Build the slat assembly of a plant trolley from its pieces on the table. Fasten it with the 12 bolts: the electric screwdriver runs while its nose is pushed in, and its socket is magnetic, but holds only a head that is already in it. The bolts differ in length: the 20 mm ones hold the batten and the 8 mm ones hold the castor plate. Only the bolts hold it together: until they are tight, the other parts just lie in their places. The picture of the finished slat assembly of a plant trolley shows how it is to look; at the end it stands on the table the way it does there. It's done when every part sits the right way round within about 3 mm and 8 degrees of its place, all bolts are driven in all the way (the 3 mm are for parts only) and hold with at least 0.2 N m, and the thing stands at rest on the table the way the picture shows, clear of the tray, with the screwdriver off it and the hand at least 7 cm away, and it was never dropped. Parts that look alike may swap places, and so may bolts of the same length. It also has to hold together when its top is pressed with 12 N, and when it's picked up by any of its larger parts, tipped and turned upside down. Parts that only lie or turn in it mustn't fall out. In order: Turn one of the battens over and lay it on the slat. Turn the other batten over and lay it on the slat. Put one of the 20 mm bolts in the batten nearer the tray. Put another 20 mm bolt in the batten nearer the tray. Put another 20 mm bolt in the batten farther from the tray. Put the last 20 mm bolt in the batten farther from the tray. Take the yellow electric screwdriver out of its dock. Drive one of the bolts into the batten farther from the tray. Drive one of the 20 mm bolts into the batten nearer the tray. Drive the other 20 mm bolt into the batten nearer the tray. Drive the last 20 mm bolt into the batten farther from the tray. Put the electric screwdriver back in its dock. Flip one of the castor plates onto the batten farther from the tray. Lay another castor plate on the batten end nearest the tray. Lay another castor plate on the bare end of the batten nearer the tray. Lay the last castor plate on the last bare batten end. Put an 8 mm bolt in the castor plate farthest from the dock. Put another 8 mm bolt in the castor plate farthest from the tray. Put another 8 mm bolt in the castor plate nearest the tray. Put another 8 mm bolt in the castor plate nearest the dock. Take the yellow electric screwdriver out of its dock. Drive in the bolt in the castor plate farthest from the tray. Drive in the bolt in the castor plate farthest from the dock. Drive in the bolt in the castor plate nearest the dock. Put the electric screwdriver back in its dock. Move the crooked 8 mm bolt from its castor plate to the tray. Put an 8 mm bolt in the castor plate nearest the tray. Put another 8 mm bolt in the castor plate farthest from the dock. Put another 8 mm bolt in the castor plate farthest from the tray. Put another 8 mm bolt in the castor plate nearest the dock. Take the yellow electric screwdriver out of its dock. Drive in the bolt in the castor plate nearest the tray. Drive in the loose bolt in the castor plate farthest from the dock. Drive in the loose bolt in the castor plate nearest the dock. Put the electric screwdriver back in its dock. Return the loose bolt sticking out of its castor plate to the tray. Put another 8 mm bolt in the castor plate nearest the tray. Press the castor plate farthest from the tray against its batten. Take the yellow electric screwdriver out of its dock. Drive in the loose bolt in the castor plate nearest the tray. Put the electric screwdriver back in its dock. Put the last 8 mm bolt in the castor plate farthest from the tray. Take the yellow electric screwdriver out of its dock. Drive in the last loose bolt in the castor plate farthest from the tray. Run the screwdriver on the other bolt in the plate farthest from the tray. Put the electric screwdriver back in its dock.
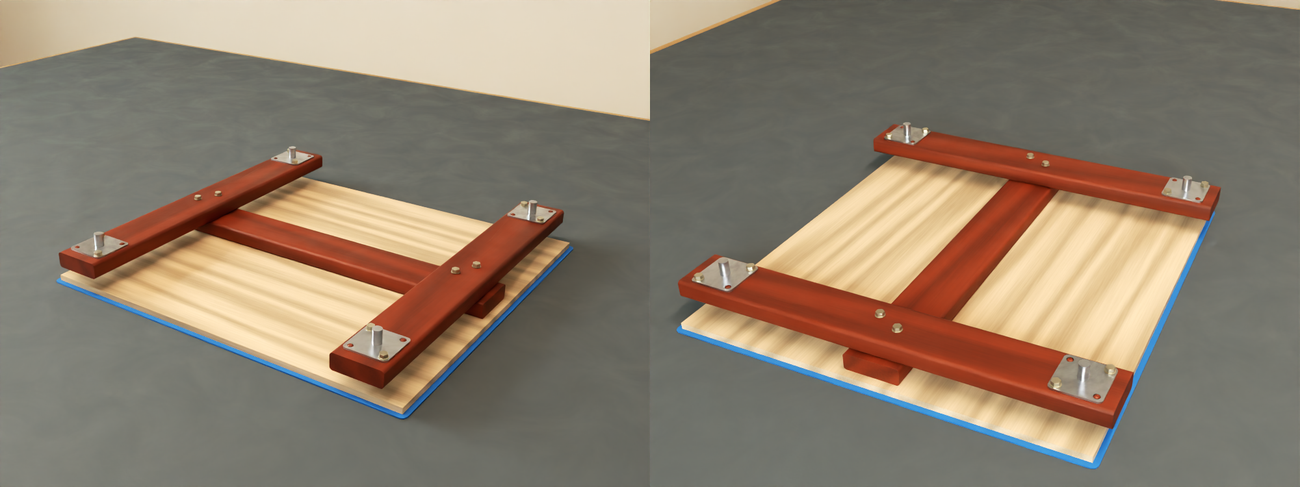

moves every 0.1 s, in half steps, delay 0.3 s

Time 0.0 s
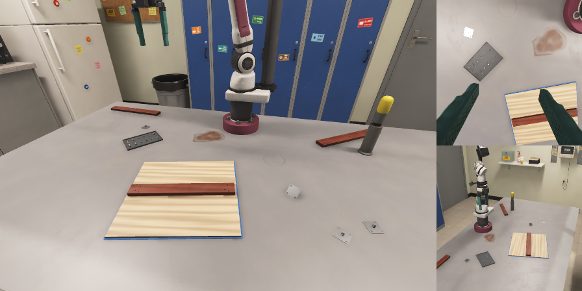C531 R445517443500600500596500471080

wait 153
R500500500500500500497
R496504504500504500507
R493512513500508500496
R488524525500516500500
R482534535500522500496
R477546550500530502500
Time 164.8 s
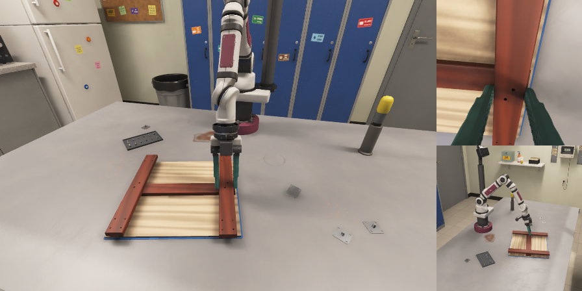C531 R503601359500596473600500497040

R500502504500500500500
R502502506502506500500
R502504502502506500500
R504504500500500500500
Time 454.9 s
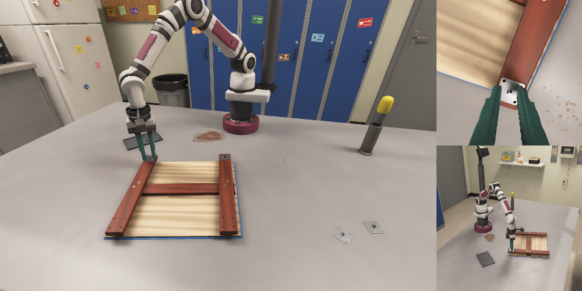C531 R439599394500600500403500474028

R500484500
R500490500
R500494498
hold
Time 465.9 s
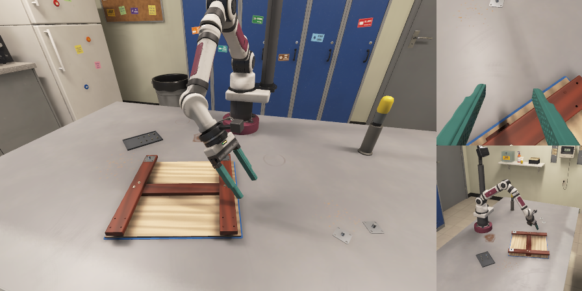C531 R520594348554580473441513420062

R601508449481480481500
R601512451481480481500
R591514458483482483500
R576516465485486485500
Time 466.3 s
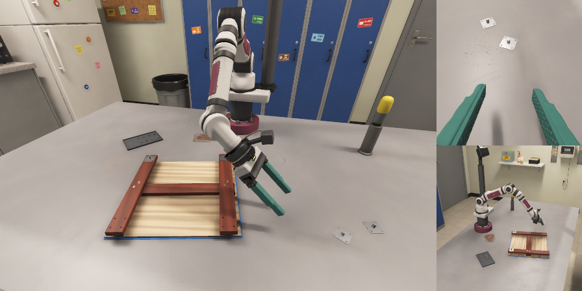C531 R542595337567569473456509411062

R556518472487490489500
R541520479491492493500
R525518488494496494500
R510512493
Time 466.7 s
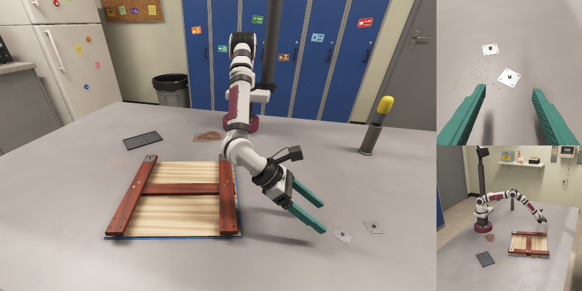C531 R561599327578558476469503405062

R502508496
hold
R500502500
hold
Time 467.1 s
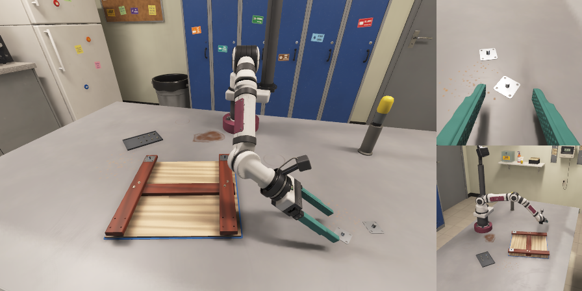C531 R564602326580555476471501404062

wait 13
R500500500500500500476
R504502500502498504500
R510504499503498510460
R518504501505498518500
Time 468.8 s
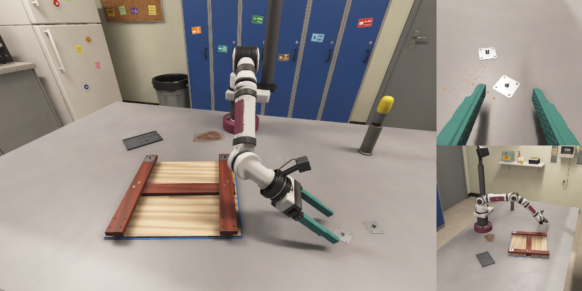C531 R564602326580555476471501404062

R526504500508496524500
R526506494508496526500
R524508492506498524500
R518510495503500518500
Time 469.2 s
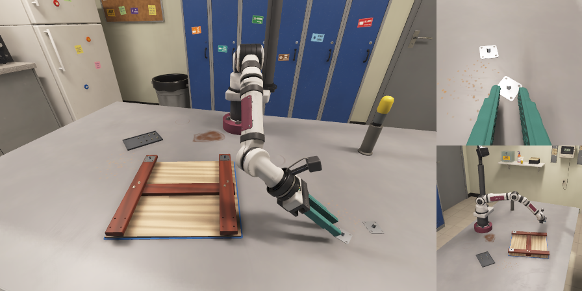C531 R568603326574565480473501404022

R510512497501500510500
R506512500500500504500
R504508498
R502504498
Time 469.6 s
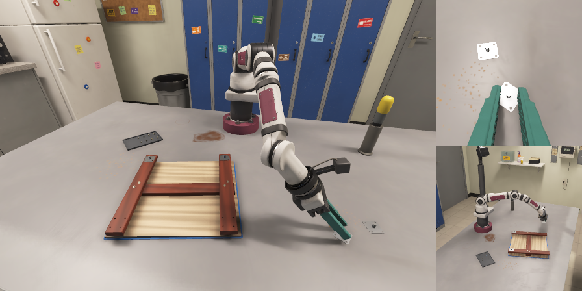C531 R571605325565574483474501403022

R500502500
R500502502500500500478
R500500500
hold
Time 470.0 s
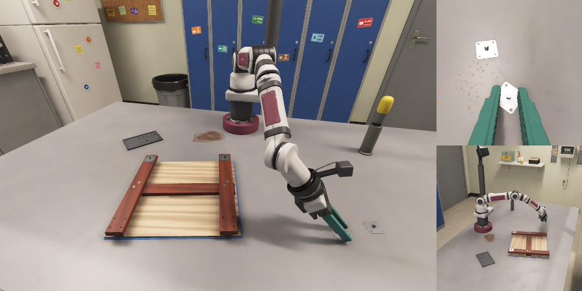C531 R572606324564575483474501403022

hold
hold
hold
hold
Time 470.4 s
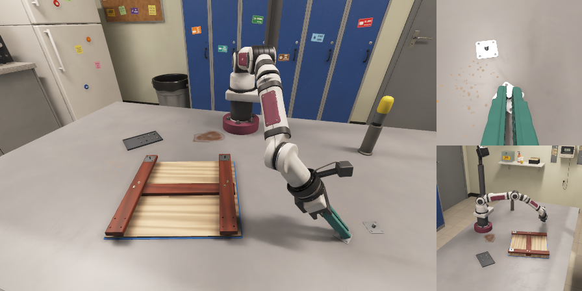C531 R572606324564575483474501403006

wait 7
R500498500
R500492500
R500484500
R498474500498498502500
R494468500494494506500
R484468503491488511500
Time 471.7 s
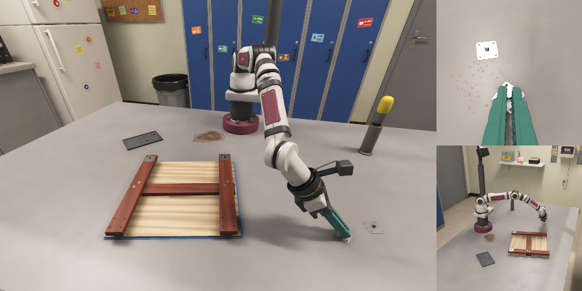C531 R572604324564575483474501404006

R472470504487480515500
R460478507479472521500
R450484507476466528500
R442490508474460534500
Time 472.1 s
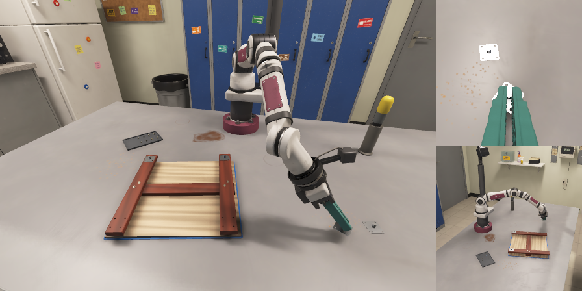C531 R568598325560578483482492402006

R436492506474456536500
R434494505474454536500
R434496505476452536500
R432496503479452538500
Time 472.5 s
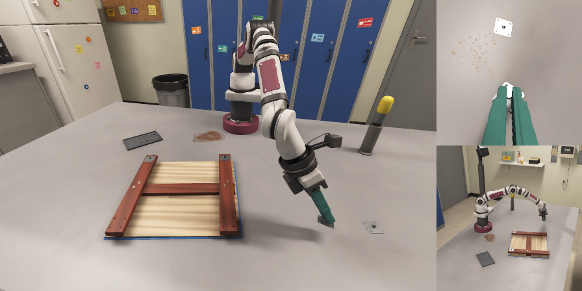C531 R558595326548586482509475404006

R432498503481452537500
R432498503483450537500
R434498505485448537500
R434496507487448537500
